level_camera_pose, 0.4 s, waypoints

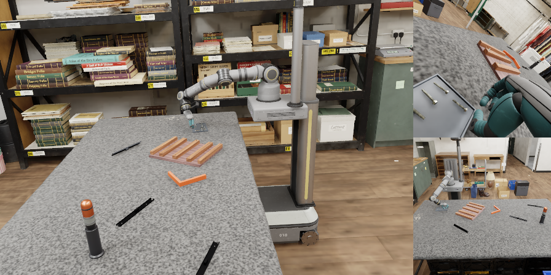R -127 720 2020, 12 99 -9, 15 -11 -98, 3, tips 15 28 90, 15 51 92, 5 36 62. Base. Camera 743, -2 36 93, 100 6 0
R468680755512599491515489402003t500500500i500500500m500500500 B500500500

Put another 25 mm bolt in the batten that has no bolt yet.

R468682755512599491514490402003i500499500m500500499
